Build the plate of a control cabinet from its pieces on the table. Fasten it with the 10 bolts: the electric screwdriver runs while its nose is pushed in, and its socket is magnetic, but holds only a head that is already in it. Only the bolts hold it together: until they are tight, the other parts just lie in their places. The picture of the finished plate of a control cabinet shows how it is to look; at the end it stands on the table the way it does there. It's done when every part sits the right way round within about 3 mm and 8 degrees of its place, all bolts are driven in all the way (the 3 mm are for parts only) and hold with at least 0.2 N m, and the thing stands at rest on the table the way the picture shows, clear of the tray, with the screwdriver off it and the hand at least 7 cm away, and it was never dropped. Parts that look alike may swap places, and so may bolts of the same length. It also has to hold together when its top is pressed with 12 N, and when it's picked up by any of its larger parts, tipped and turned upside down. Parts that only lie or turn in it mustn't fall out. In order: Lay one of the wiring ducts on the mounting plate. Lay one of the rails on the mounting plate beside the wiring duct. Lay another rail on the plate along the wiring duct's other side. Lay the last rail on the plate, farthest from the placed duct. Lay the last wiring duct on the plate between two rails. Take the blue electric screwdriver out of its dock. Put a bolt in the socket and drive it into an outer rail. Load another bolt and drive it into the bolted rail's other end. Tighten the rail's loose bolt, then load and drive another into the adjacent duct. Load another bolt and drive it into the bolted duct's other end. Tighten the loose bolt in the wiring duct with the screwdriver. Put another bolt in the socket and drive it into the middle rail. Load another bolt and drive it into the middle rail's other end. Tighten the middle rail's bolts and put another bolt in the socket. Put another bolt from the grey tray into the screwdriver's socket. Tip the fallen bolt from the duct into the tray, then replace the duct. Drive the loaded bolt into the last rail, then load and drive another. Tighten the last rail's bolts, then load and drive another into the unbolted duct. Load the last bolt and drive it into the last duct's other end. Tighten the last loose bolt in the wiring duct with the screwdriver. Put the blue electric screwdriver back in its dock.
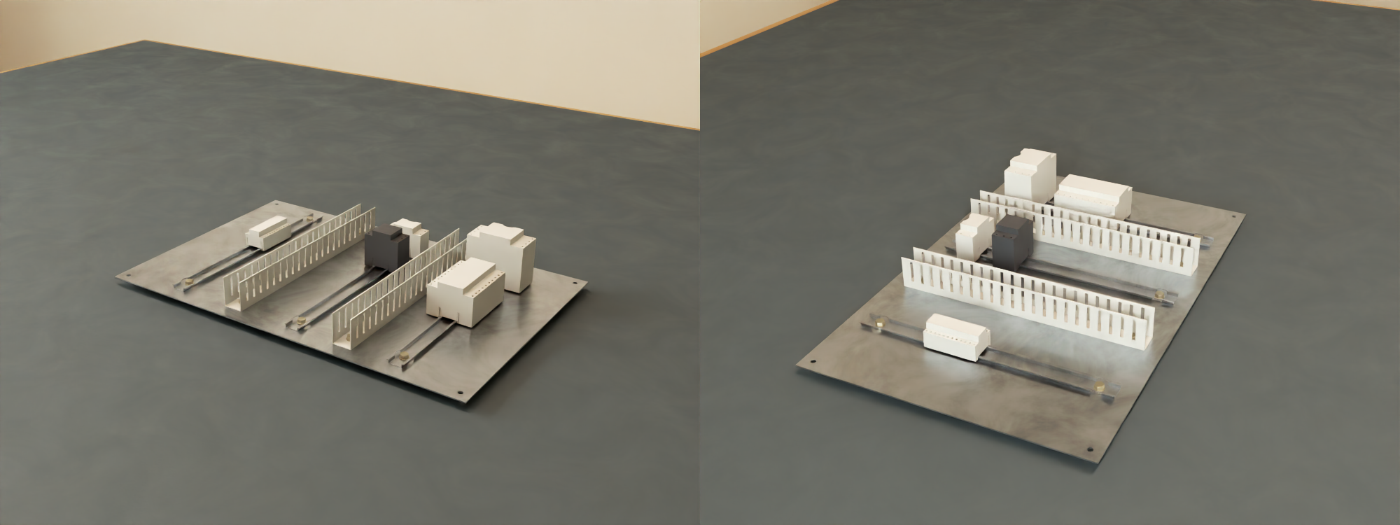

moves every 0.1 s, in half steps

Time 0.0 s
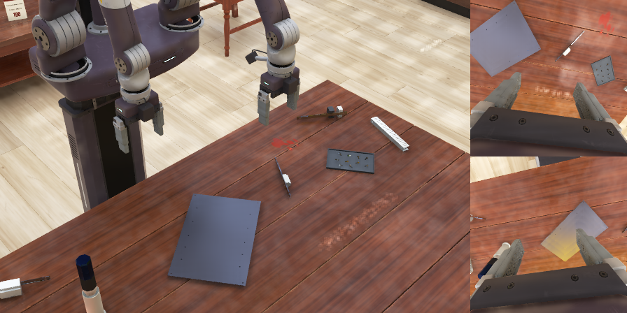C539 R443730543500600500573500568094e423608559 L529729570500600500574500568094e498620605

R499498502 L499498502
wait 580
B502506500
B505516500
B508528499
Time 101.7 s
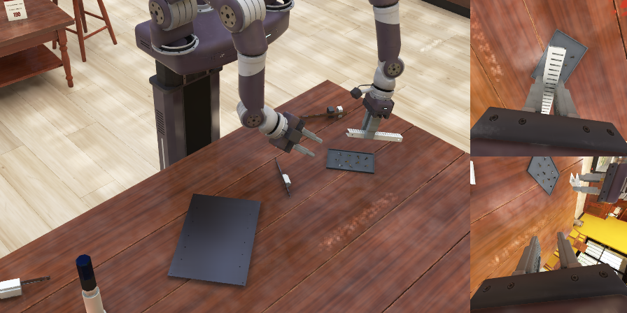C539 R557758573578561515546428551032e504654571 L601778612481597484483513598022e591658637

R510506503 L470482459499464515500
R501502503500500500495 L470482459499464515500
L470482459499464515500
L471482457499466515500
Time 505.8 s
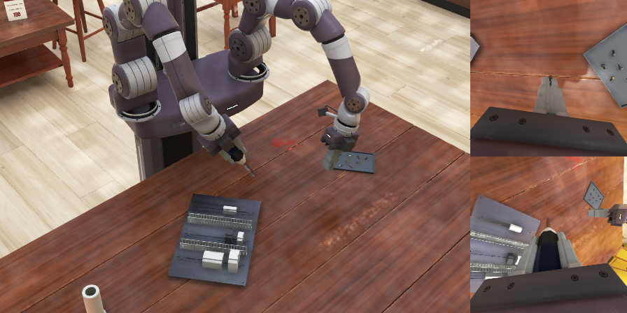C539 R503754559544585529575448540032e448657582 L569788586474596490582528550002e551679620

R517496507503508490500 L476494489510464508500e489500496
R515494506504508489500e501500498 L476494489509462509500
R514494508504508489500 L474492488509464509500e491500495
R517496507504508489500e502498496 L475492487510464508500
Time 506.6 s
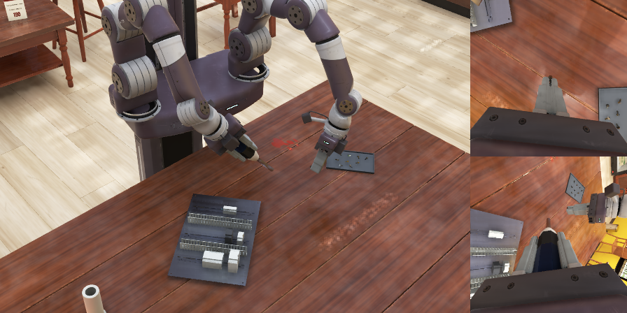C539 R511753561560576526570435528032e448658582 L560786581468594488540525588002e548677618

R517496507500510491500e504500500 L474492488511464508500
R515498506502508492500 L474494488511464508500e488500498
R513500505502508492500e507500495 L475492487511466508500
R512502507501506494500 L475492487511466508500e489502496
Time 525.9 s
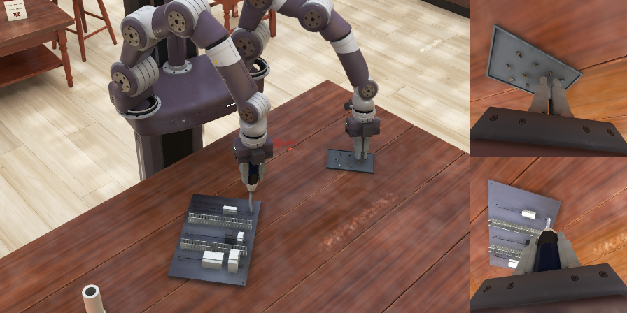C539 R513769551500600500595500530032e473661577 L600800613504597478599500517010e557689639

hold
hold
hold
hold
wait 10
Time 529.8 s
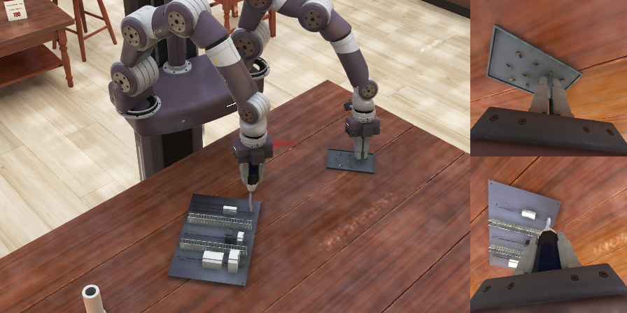C539 R513769551500600500595500530032e473661577 L600800613504597478599500517010e557689639

hold
hold
hold
R498498499
R496502498
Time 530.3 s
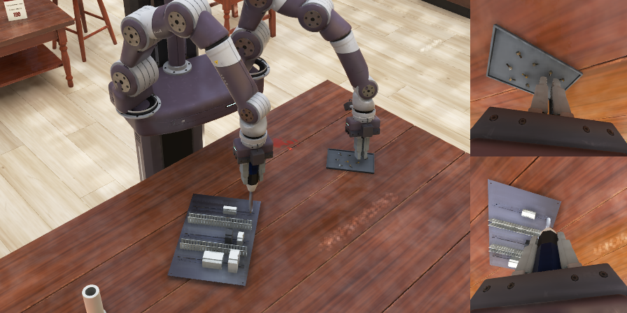C539 R513769551500600500595500530032e473661577 L600800613504597478599500517010e557689639

R496502500
R496502500
R497502501
R497502501
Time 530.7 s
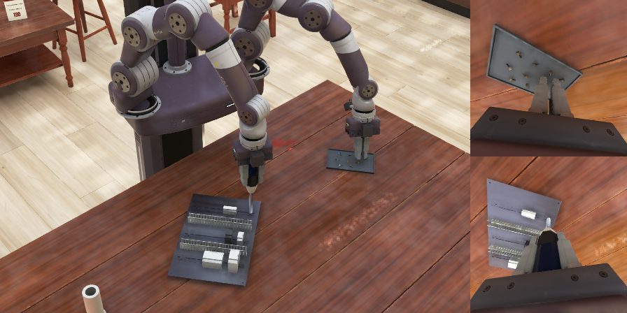C539 R513770551500600500595500530032e473661576 L600800613504597478599500517010e557689639

hold
R497500501
hold
R497500501
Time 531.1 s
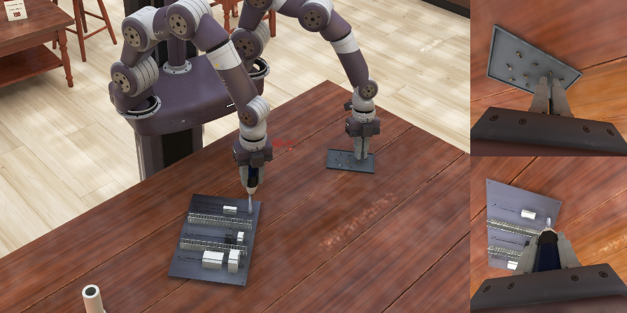C539 R513771551500600500595500530032e473662576 L600800613504597478599500517010e557689639

R497500501
R496502503
hold
R497496501
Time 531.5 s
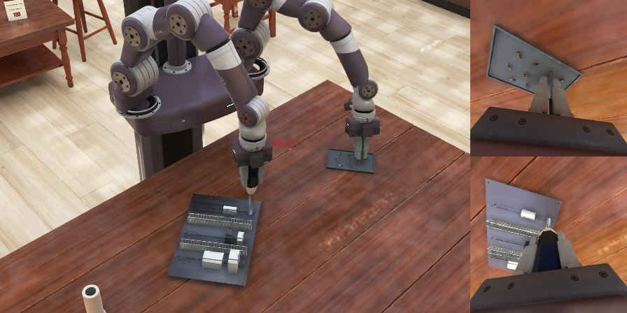C539 R513771551500600499595500530032e474662576 L600800613504597478599500517010e557689639

hold
hold
hold
hold
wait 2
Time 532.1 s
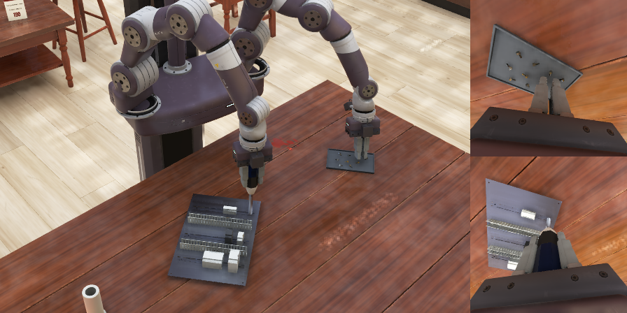C539 R513771551500600500595500530032e474662576 L600800613504597478599500517010e557689639

R498498504 L498498499492500498500
R499498506 L498498499483500498500
R495500504 L498500499477500496500
R494500499 L499500497476500494500e495514522
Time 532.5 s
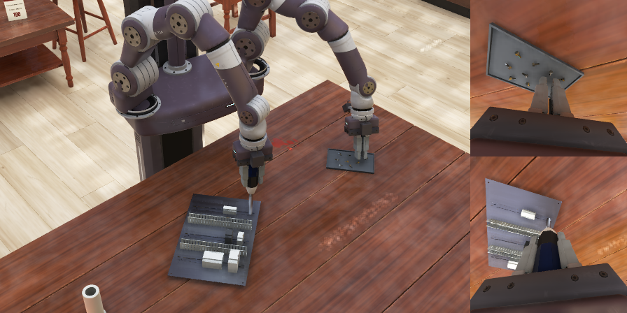C539 R513771551500600499595500530032e474662577 L600800613505595468599500517010e556691642

R496500498 L498504499484500496500
R502500501 L499508502
R501500503 L499508502e512504500
R494500503e497502501 L497504501
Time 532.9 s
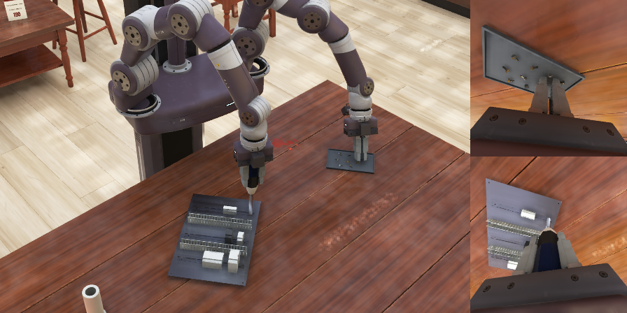C539 R513771551500600500595501530032e474662576 L601802613507592462599500517010e557693644

R496500500
R499498497 L496500500
R500498500 Le507498499
R499500506
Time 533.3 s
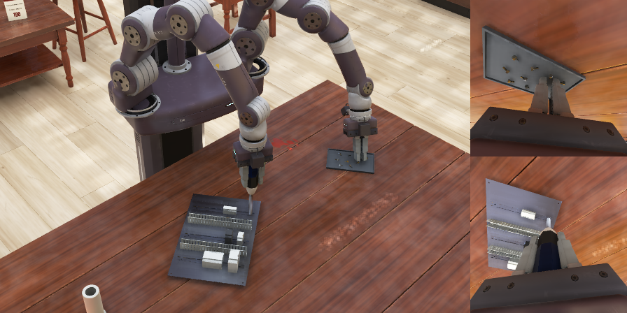C539 R513771551500600500595500530032e474662576 L600802613507592462599500517010e557693644

hold
R499498506
hold
hold
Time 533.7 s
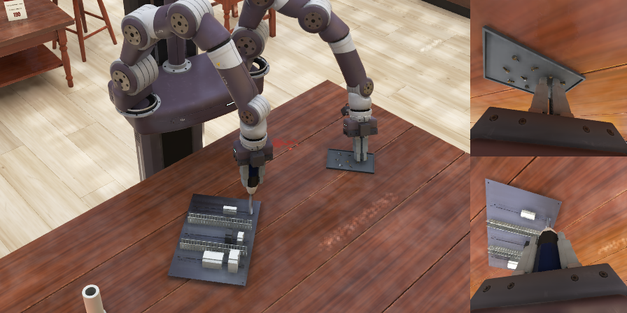C539 R513771552500600499595501530032e474661576 L600802613507592462599500517010e557692643

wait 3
R497498501 L498498499
R498500499 L498498499500500500497
R496502498
R496504500 L499498502
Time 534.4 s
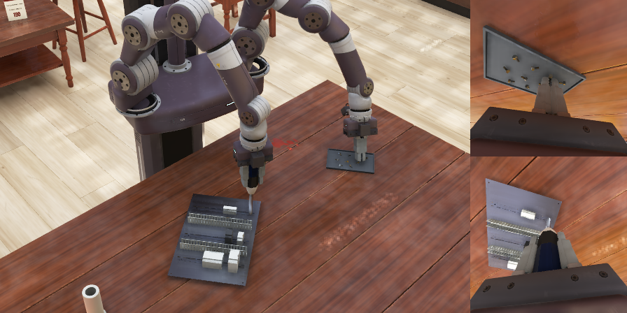C539 R513771551500600500595500530032e474662576 L600802613507592462599500517004e557692643

R497506501 L498498508503500499500
R497506501 L497498514506500501500
L496498516512500502500
R497504501 L496500516520500504500
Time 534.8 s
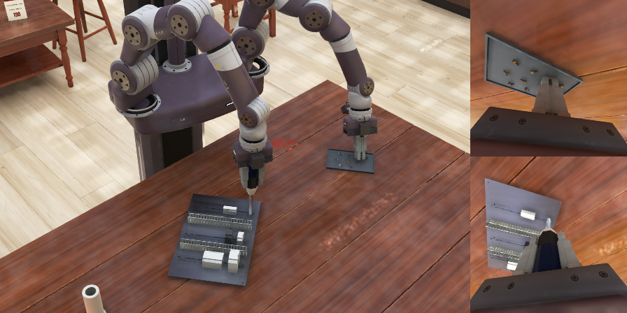C539 R513772551500600500595500530032e474662576 L600802615506593465599500517004e558691643

L494502515528500504500e530476471
Re503504499 L495504513531500506500
L495504509529500505500
R497506501 L495502509523500504500
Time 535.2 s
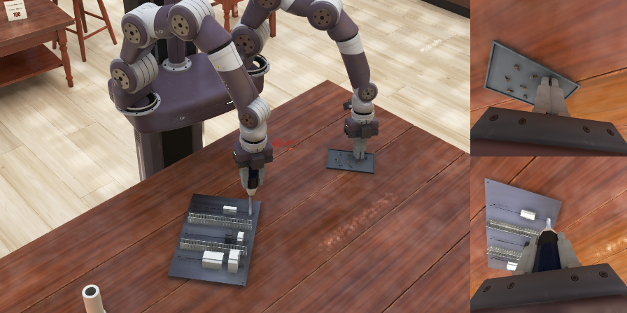C539 R513772551500600500595500530032e475662575 L599803618502599486599500517004e564687637

L497500505513500501500
hold
hold
hold
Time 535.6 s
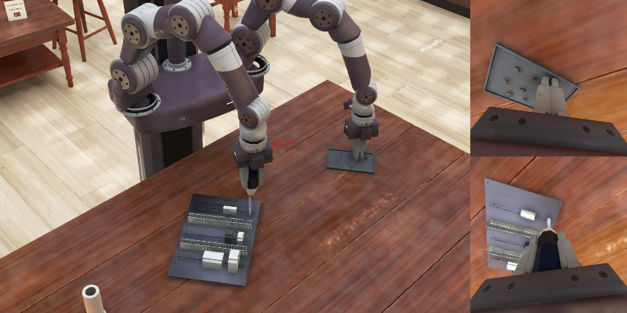C539 R513772551500600500595500530032e475662575 L599803618502600491598499517004e564686635

R497502501
R497498501
R497494501
R499494502
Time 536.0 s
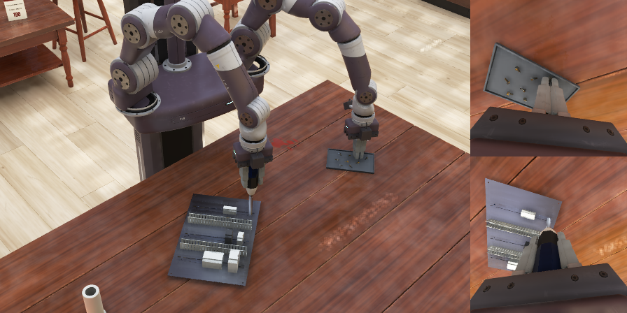C539 R513772551500600500595500530032e474662576 L599803618502600491599499517004e564686635

hold
hold
hold
hold
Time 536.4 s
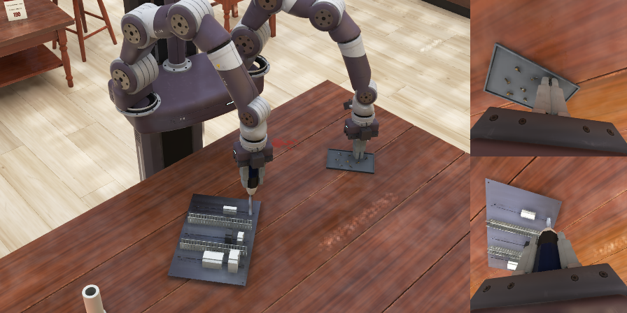C539 R513772551500600500595500530032e474662576 L599803618502600492599499517004e564686635

R497496501
hold
R497492501
R499482502 L498500499
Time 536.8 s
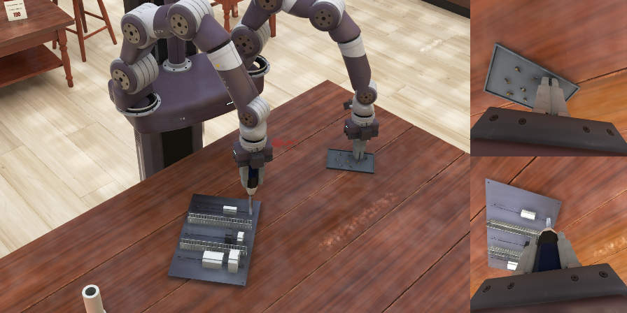C539 R513772551500600500595500530032e474662576 L599803618502600492599499517004e564686635

R499472502 L498502499
R497468501
R497472501
hold
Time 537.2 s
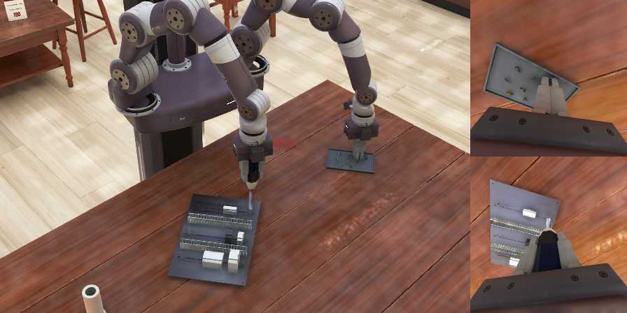C539 R513766551500600500595500530032e472659577 L599803618502600492599499517004e565686635

R499494502
hold
R497496501
hold
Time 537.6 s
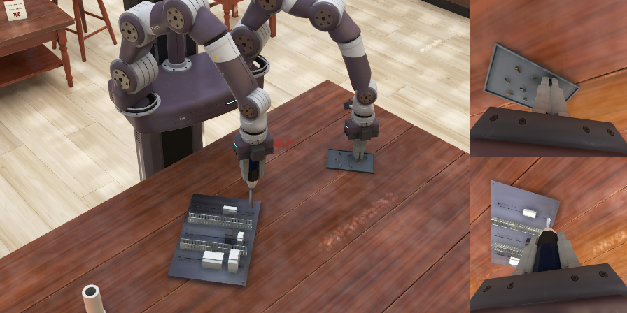C539 R513766551500600500595500530032e472659577 L599803618502600492599500517004e565686635

hold
L497500501
L497500501498500499495
hold
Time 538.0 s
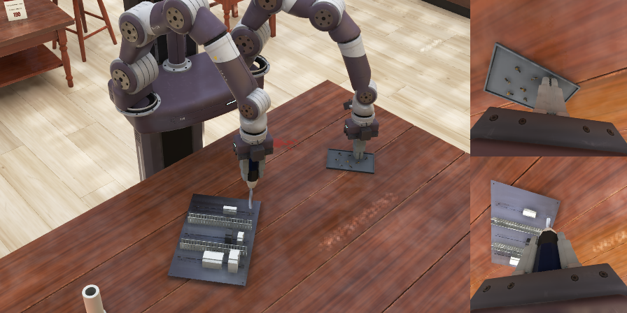C539 R513766551500600500595500530032e472659577 L599803618502600491599499517002e564686635

L499498502
L499496502
L499492502
L497482501
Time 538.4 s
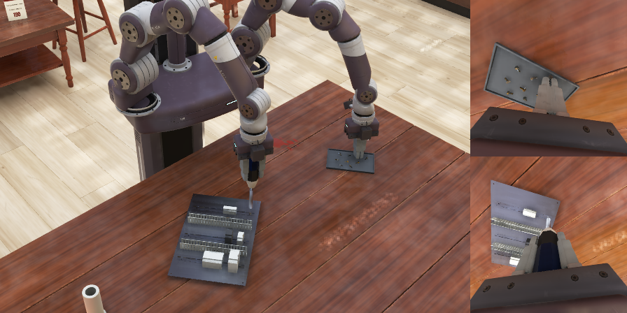C539 R513766551500600500595500530032e472659577 L600803618502600491599499517002e564686635

L496472500
L496466500
L498468499
L497480501
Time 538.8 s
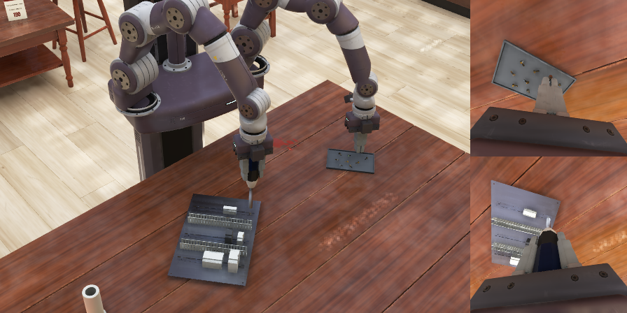C539 R513766551500600500595500530032e472659577 L599796618502600491599499517002e562681636

hold
hold
hold
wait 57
R497494501 L498496499500498500500
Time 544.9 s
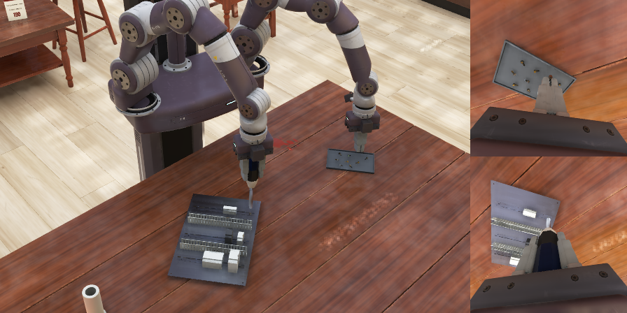C539 R513766551500600500595500530032e472659577 L599796618502600491599499517002e562681636

R497490501 L493494496499494502500
R497484501 L483494493500488504500
R497476501 L469492485498480508500
R496470503503500499500 L460488481497472510500
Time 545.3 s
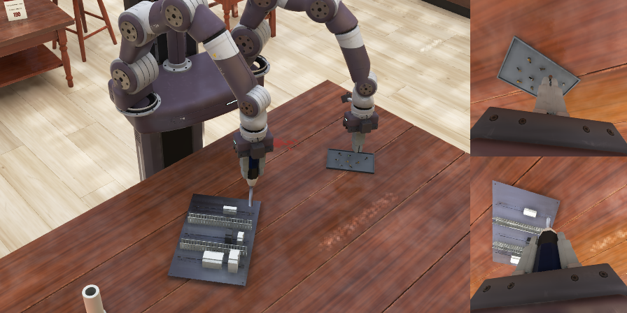C539 R513764551500600500595500530032e471657578 L597796617501600491597502523002e561680635

R494468506508498498500 L456486476498466512500
R494470511512496495500 L453486474499464513500
R497476514516496493500 L453488474499464513500
R495484518518496492500 L454488475499464513500
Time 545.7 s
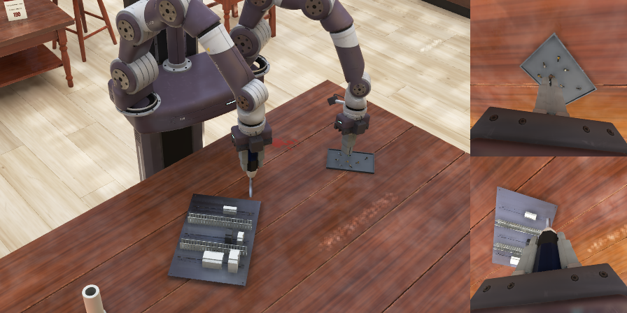C539 R512758553503600508595494532032e467655578 L587793611494599489586511550002e558677632

R493490521522494489500 L454488475499464513500
R493494521524494486500 L453488474501464514500
R495494522523496483500 L453490474503464515500
R495494522521498482500 L453490474503464515500
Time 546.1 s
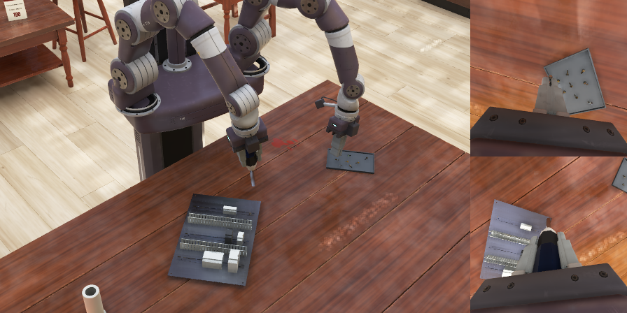C539 R512757557511597522593482533032e465655576 L579791606488599488571517568002e555674629

R494494524520498481500 L454488475503464515500
R495494525516498479500 L453488474503464515500
R498498499496500503500 L503500504499504497500
L524504515498520492500
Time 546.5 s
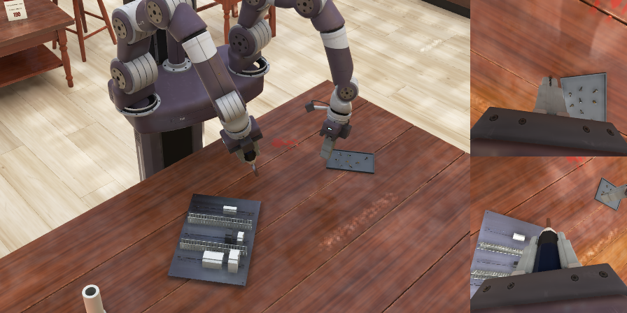C539 R511756561520593532590470532032e463654575 L571790602483598487555520581002e553673627

hold
R500498500500500500500
hold
R496494500
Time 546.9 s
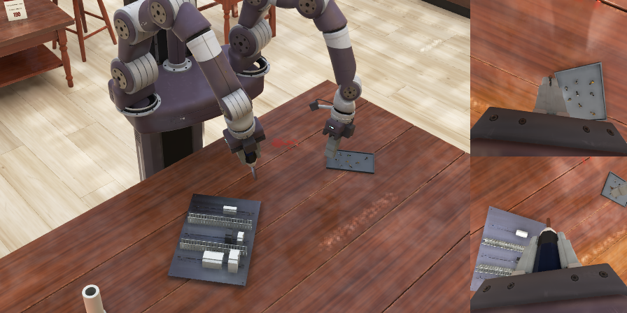C539 R511757560517594530591473533032e464655575 L574790603484598487559520578002e554673628

R497494501501500498500 L494496499500498500500
R497494505504500493500 L485494494501490503500
R497492510507502488500 L473494487503482506500
R495490513509502484500 L466492483504478509500
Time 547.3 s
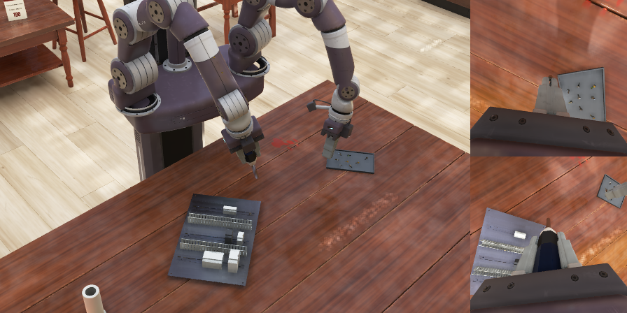C539 R511756561522592532589468531032e462654575 L571790602483598487553520583002e553673627

R494492515511500483500 L464490483503478511500
R495492513510500485500 L467490484501478510500
R495494513508502486500 L469490485502478508500
R496492516506504481500 L465488481505472512500
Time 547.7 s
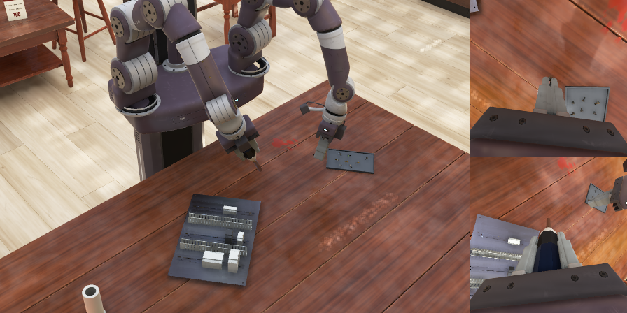C539 R511755563531587538586457529032e459654575 L565789598479597487539521590002e550671625

R496490520505504475500 L458488477508468514500
R496490520503506474500 L452488476508466514500
R496490520500508475500 L452488476508466514500
R495492518496510475500 L454486475509464516500
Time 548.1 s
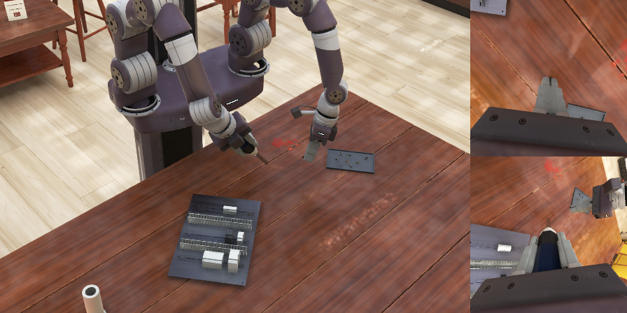C539 R511754567547580538578443524032e454654578 L556786593473595487515518597002e547669621

R495492518493512476500 L454488475511466517500
R495492518491514479500e479492522 L454488475512466516500
R496494516491512484500 L454488475513466514500
R501502514491510488500e492496514 L458486477511470513500
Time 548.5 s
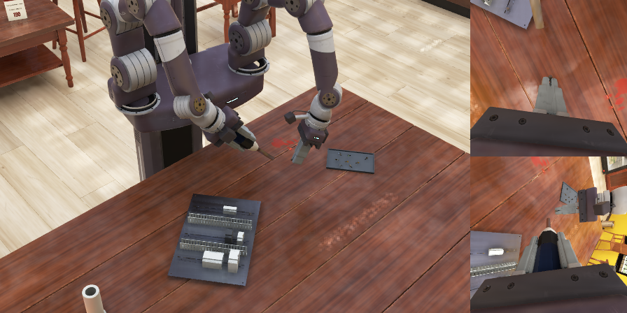C539 R510753571564572527569431521032e449653583 L545784587465593488485508599002e545668617

R505506512493508492500 L461490483509474512500e483500493
R508506511494506494500e505504503 L473492487507482508500
R509508509 L483496493504490505500
R508506507 L495496497501494503500
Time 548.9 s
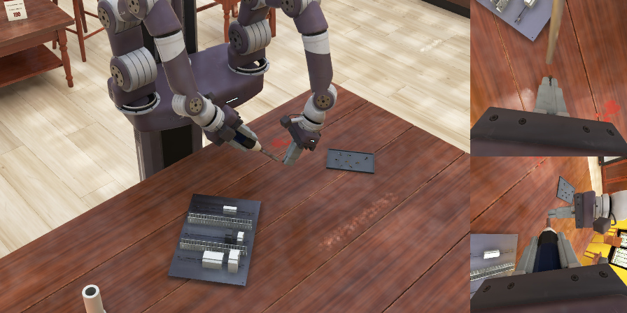C539 R512754573568570522567429521032e450653584 L540782584462592488472501596002e543667615

R504506505
Re506500494 L499498502500500500500
Le495502504
Re502498496
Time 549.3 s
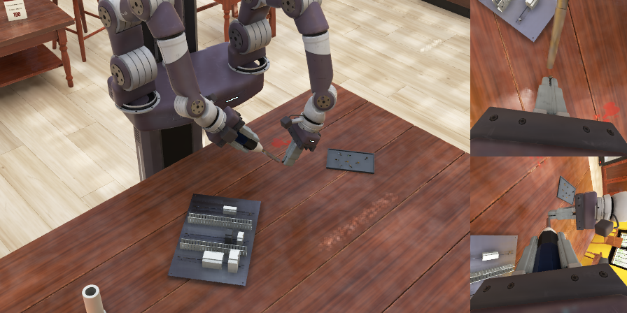C539 R513756573568570522567429521032e451654583 L539782584461591488470500595002e543668615

hold
L500496500
hold
hold
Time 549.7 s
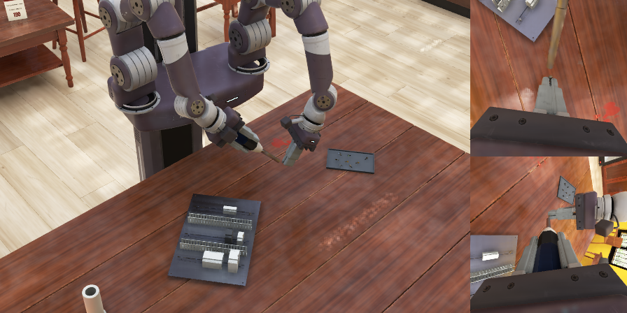C539 R513756573568570522567429521032e451654583 L539782584461591488470500596002e543668615

hold
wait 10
R499498502
R503500504
R505502507e509502496
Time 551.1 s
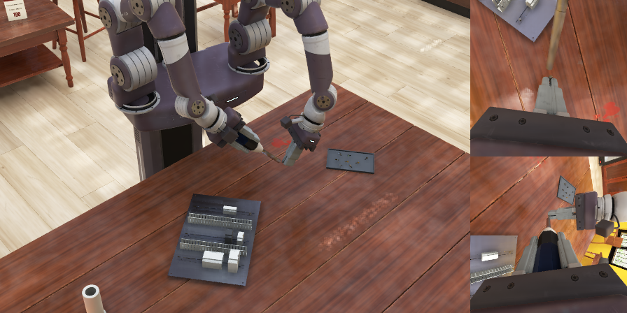C539 R513756574568570522567429521032e452654583 L539782584461591488470500596002e543668615

R506502510
R506502510e512500495
R503502506
R503502504 L499496502
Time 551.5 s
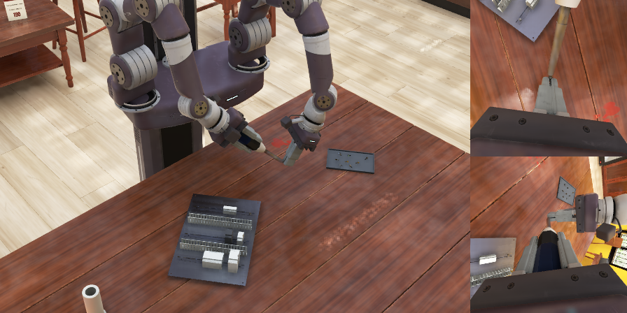C539 R515757575568570522567429521032e454654582 L539782584461591488470500596002e543667614

hold
hold
hold
hold
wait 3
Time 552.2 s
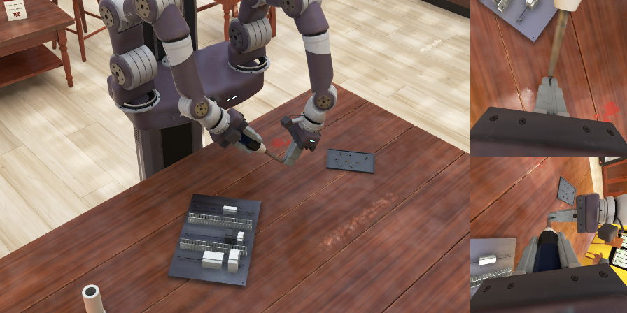C539 R515758575568570522567429521032e454654582 L540782584461591488470500596002e543667615

R500496504
R502496505e506498497
R504498505
R505502503
